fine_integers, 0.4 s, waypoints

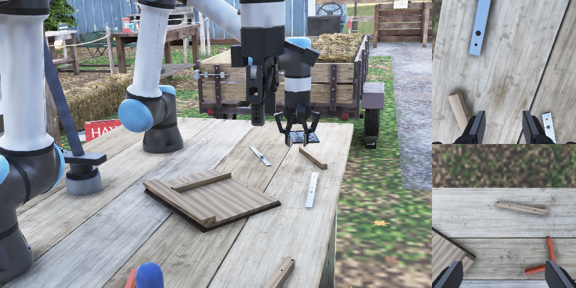R 611 -288 321, 0 0 -100, 0 -100 0, 85. L 574 279 102, -1 -1 -100, -96 -28 1, 42. Camera 804 -1100 524, -32 90 -30, 95 32 -5
61068,-28801,32136,31395,6,19,8522,57446,27869,10182,25030,-18790,-71,4180

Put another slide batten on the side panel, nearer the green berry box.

61066,-28814,32132,31397,3,5,8522,63659,33418,6009,27307,-15509,6,4180
